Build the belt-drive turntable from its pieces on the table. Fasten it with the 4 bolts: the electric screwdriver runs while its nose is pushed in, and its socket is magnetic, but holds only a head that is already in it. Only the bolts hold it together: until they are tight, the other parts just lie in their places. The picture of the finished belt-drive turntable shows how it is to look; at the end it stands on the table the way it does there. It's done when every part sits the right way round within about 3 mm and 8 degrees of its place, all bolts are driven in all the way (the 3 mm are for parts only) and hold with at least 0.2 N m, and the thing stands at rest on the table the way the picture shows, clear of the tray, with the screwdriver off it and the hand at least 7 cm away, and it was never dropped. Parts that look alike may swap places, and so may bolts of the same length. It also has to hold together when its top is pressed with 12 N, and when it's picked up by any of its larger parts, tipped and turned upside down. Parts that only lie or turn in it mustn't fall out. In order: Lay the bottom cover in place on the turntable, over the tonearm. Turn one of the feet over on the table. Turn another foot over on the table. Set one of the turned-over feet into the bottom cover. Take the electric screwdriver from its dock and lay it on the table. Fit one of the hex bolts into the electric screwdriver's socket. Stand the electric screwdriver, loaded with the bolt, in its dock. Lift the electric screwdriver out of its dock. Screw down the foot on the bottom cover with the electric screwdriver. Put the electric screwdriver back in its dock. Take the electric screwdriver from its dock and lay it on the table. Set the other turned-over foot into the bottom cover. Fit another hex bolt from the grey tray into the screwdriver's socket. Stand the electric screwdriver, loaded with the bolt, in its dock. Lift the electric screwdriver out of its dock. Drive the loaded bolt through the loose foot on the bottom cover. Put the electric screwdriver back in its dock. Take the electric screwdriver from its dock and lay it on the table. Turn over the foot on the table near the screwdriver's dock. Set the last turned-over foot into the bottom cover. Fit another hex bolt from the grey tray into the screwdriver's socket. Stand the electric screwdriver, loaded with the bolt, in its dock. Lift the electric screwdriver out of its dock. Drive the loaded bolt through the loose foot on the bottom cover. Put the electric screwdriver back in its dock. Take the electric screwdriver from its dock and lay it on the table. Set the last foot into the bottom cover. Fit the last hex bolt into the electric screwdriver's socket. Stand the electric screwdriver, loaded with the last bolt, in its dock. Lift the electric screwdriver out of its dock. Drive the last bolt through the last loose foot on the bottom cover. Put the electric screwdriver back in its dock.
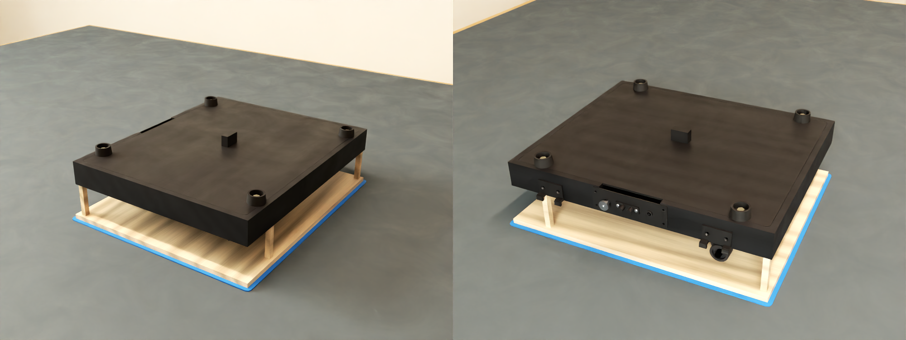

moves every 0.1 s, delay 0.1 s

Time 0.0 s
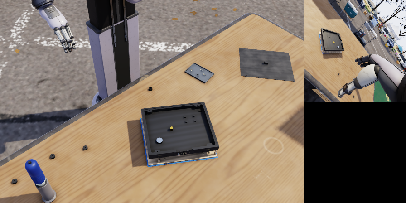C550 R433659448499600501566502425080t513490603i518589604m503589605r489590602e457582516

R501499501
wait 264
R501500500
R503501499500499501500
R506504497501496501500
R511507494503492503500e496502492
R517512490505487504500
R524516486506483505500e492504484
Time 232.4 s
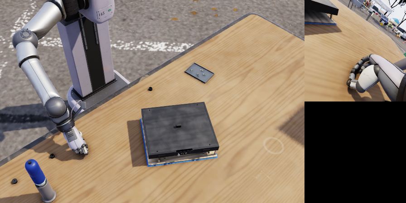C550 R442755407528594518537507408006t514525590i515551591m506536558r492534551e385691483

R499501500506500481500
R499500501505500485500
R500500501503500490500
R500500501502500494500
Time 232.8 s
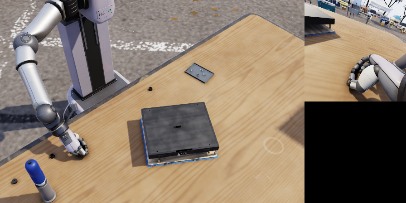C550 R442755407544587524539505408006t514525590i515551591m506536558r492534551e384694483

hold
hold
hold
hold
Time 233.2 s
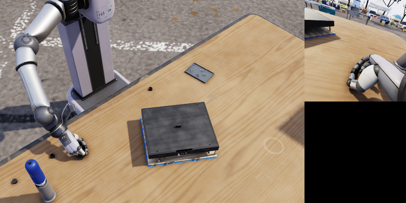C550 R442755407546585525539505408006t514525590i515551591m506536558r492534551e384695483

hold
hold
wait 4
R500500501
R500501501
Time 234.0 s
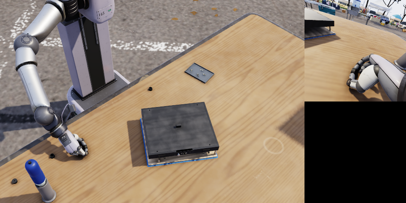C550 R442755407546585525539505408006t514525590i515551591m506536558r492534551e384695483

R500502501
R501502501
R501502501
R500499501
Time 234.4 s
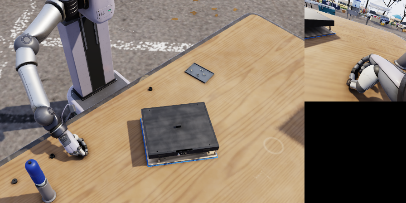C550 R442756407546585524539505408006t515525590i515551591m506536558r492534551e385695483

hold
hold
hold
hold
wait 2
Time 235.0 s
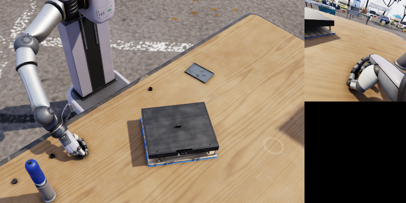C550 R442755407546585525539505408006t515525590i515551591m506536558r492534551e385695483

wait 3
R501500500i500498500
Rt500501500i500499500
Rt500499500i500501500
Rt500497500i500502499
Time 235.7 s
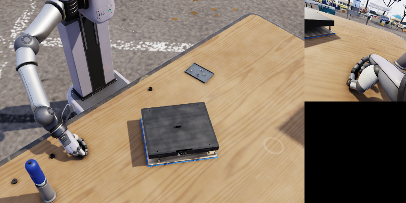C550 R442755407546585524539505408007t515524591i515551591m506536558r492534551e385695483

Rt500496501i500504500
R501499501t499495501i499506500
Rt499494500i498510500m500500502r500500502
Ri498510501m500500503r500500503
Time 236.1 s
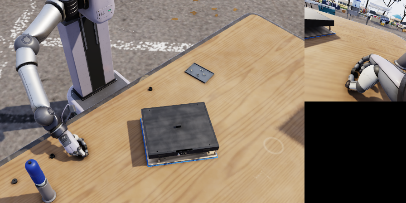C550 R442755407546585524539505408015t514519591i514557591m506536558r492534552e385695483

Ri499509500m500500504r500500503
Rt500500499i499506501
Rt500501500r500500501
R501498501
R501495501i499501501
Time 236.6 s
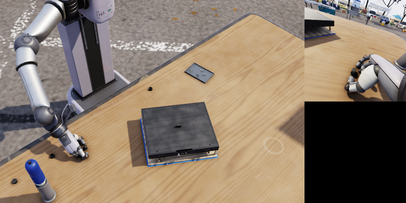C550 R442755407546585524539505408020t514517590i513564591m506536562r492534555e385695483

R501490501r500500501
R501484501i500499501
R501479501i500497500
R501478502i501497500
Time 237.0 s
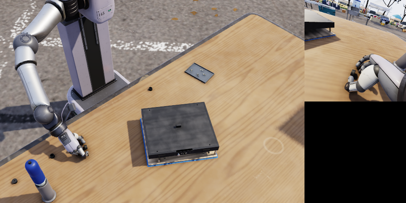C550 R442752407546585524539505408020t514517591i513564592m506536562r492534556e384694484

R501484502
Ri500498500
R500495501
hold
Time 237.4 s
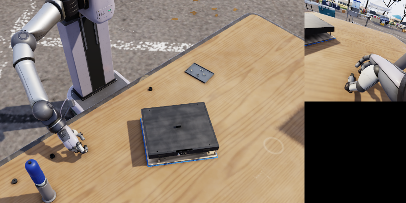C550 R442748407546585524539505408018t514518591i514561592m506536562r492534556e383692484

hold
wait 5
R500498501499500502500
R500497501498500505500
R500496501496500509500
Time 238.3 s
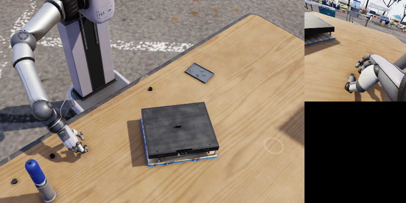C550 R442748407545586524539505408018t514518591i514561592m506536562r492534556e382692484

R501494501494500514500
R502493501492500519500
R502491502490500524500
R503489502488500527500
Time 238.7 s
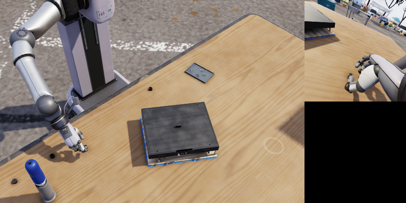C550 R442746407530594518538505408018t514518591i514561592m506536562r492534556e382688484

R502488502487501529500
R501488502486501529500e508486497
R501489501487501529500
R500490501488500527500
